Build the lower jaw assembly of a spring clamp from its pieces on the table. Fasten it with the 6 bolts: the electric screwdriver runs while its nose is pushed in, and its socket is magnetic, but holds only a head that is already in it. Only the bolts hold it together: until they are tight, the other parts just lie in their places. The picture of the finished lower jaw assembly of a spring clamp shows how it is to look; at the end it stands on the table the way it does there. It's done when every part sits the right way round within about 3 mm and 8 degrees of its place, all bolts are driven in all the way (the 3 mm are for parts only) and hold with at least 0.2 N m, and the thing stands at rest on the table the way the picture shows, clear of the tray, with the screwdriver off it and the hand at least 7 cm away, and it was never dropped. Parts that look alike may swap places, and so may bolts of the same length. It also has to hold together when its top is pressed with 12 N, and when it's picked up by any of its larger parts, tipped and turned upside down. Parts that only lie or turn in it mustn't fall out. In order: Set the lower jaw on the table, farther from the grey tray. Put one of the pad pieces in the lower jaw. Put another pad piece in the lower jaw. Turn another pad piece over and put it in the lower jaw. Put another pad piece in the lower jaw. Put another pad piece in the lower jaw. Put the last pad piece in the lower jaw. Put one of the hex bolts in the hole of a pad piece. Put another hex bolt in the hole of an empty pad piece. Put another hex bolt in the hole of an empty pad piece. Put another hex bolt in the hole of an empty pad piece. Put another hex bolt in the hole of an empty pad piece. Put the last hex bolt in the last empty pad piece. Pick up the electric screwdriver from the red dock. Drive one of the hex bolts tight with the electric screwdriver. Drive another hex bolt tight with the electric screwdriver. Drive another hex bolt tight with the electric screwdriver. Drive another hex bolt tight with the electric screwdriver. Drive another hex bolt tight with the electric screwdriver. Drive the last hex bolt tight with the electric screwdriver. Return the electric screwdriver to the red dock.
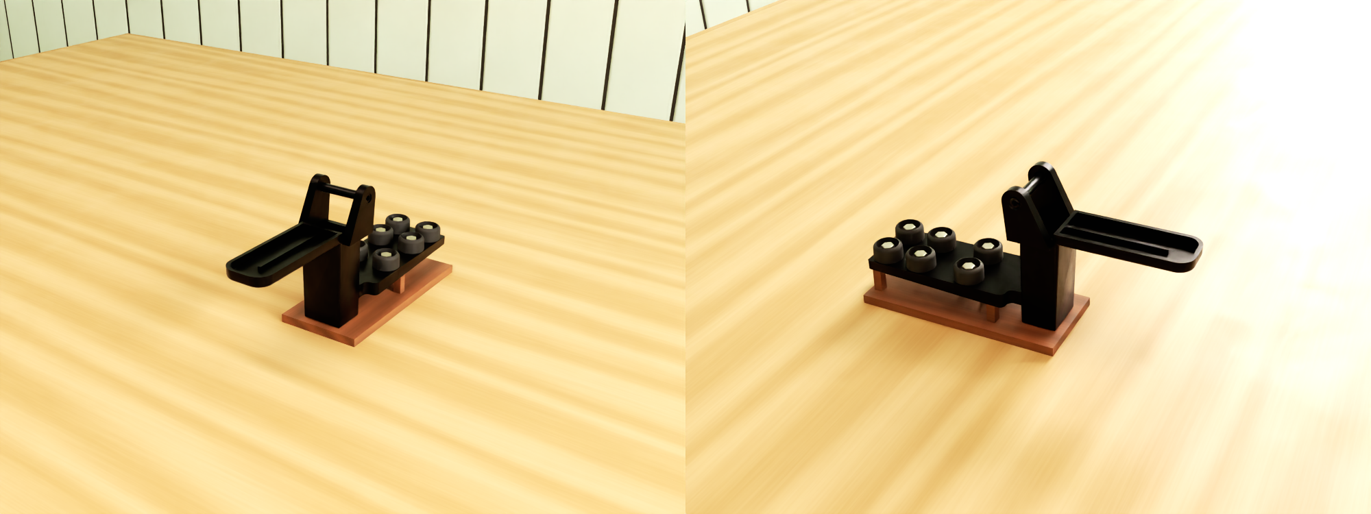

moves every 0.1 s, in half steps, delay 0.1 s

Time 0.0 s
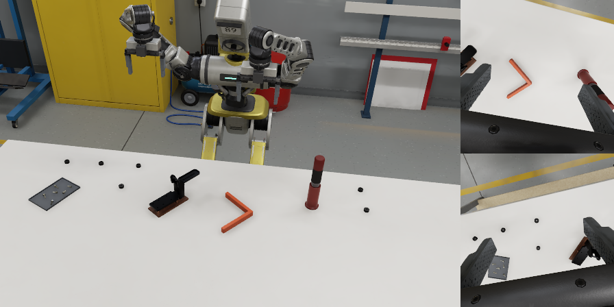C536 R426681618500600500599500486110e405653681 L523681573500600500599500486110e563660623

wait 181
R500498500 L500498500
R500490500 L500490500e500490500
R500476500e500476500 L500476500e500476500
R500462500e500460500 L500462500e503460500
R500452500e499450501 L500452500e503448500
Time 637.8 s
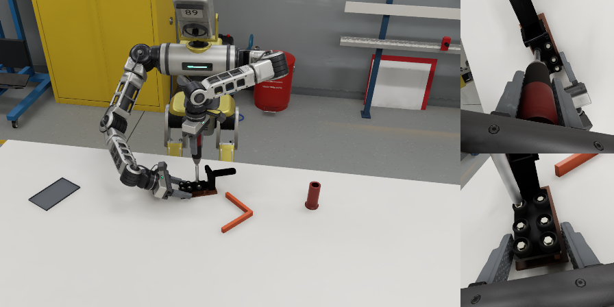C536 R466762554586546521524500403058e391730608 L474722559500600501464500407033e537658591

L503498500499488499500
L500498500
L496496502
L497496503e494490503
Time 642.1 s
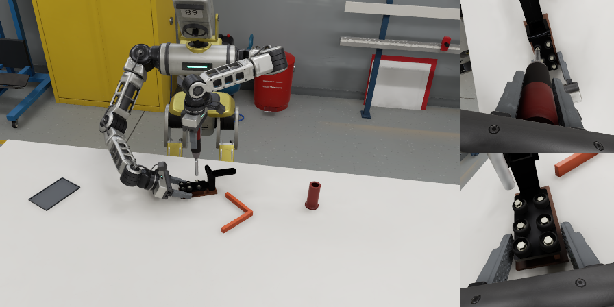C536 R466762554586546521524500403058e391730608 L473716559501600500471500404033e536654593

L500498500
hold
hold
hold
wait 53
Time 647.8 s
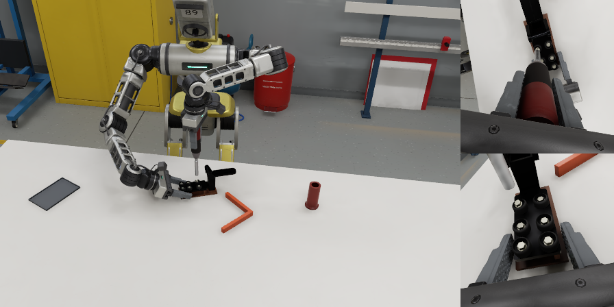C536 R466762554586546521524500403058e391730608 L473716559501600500471500404033e536654593

hold
hold
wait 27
L496500499500502497500
L486504500501508490500
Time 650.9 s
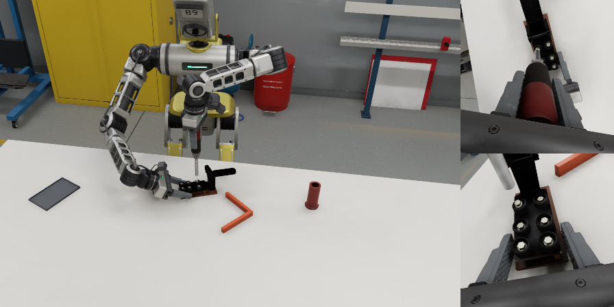C536 R466762554586546521524500403058e391730608 L473716559501600500471500404033e536654593

L475508501501516479500
L462512500500522470500
L459514500500524470500
L473514499498518479500
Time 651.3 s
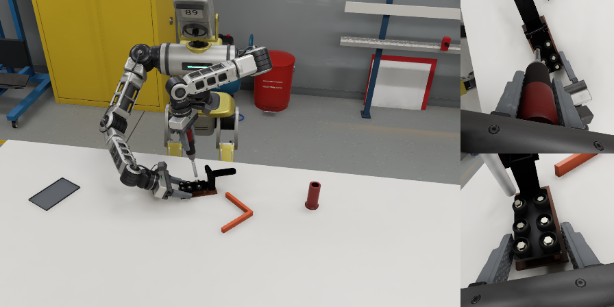C536 R466762554586547521524500403058e391730608 L466718559518598499459507409033e523654592

L489514500498510487500
L499512501
L500508500
hold
